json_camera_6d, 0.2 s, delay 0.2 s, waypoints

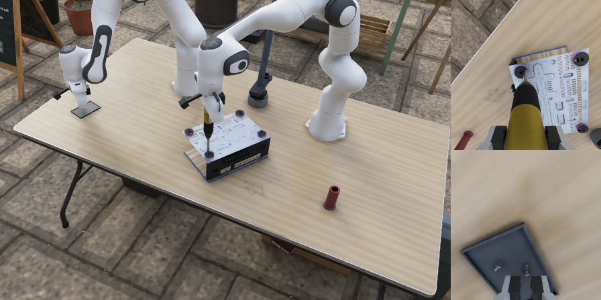R -677 -220 1928, -5 73 68, -44 -62 64, 10. L -59 -128 1480, -5 74 67, -34 -65 68, 37. Camera 1215, 5 -73 -68
{"right": {"position": [-0.677, -0.220, 1.928], "rotation": [-0.895, 0.270, -0.355, -0.443, -0.624, 0.644], "gripper": 0.010}, "left": {"position": [-0.059, -0.128, 1.480], "rotation": [-0.937, 0.195, -0.289, -0.344, -0.647, 0.680], "gripper": 0.037}}

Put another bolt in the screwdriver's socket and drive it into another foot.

{"right": {"position": [-0.676, -0.220, 1.929], "rotation": [-0.895, 0.270, -0.354, -0.443, -0.624, 0.644], "gripper": 0.010}, "left": {"position": [-0.063, -0.127, 1.481], "rotation": [-0.934, 0.206, -0.290, -0.353, -0.648, 0.675], "gripper": 0.000}}
